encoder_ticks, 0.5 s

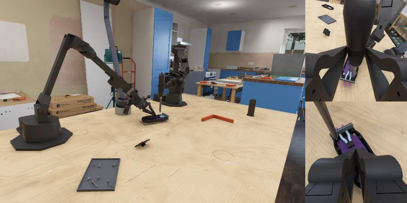R joints 82 23 107 -70 30 -83, 230 25 47, 54 48 -69, 66 -75 0, 0. L joints 45 -1 118 76 50 83, 246 64 197, -19 -87 -46, -98 16 11, 32. Camera 836 -689 337, -64 74 -23, 75 66 4
2976,2311,3265,1255,2388,1108,0,2565,2038,3395,2916,2619,2990,32

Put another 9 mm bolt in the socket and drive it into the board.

2976,2311,3265,1252,2388,1108,0,2565,2042,3398,2918,2618,2990,27
